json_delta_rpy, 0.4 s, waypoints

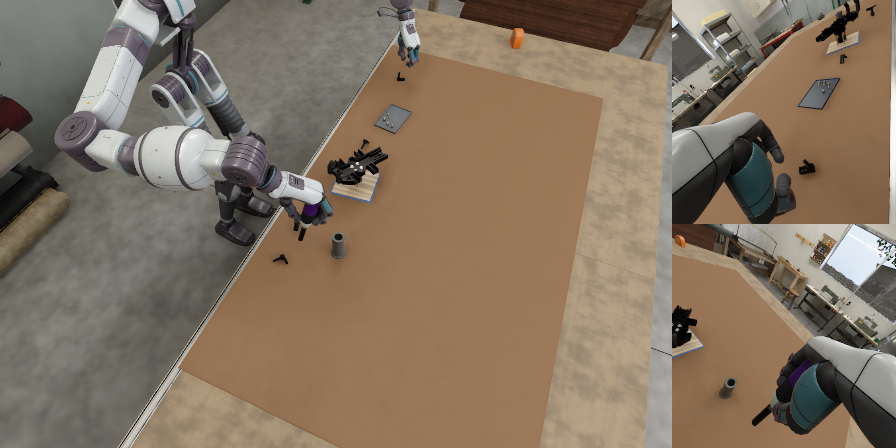R 719 -559 1092, 0 0 -100, 91 42 0, 25, tips 22 38 152, 33 83 154, 9 83 153. L 635 526 829, 1 0 -100, -76 65 -1, 9, tips 25 -37 133, 26 -79 136, 8 -54 93. Base. Camera 1089 -1178 2033, -25 54 -80, 91 42 0

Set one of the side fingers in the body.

{"right": {"position": {"x": -0.2, "y": 0.2, "z": 1.3}, "grip": 0.08, "thumb": {"thumb_x": 1.1, "thumb_y": 23.0, "thumb_z": -8.0}, "index": {"index_x": -1.1, "index_y": -9.1, "index_z": -2.0}, "middle": {"middle_x": -1.1, "middle_y": -12.0, "middle_z": -4.8}}, "left": {"position": {"x": -6.7, "y": -14.3, "z": -13.4}, "rotation": {"roll": 0.0, "pitch": 0.0, "yaw": -0.5}, "thumb": {"thumb_x": 0.1, "thumb_y": 0.1, "thumb_z": -0.1}, "index": {"index_x": -0.5, "index_y": 0.0, "index_z": -0.1}, "middle": {"middle_x": 0.0, "middle_y": 0.3, "middle_z": -0.4}}, "base": {"forward": -0.1, "left": 0.1, "turn_left": 0.0}}
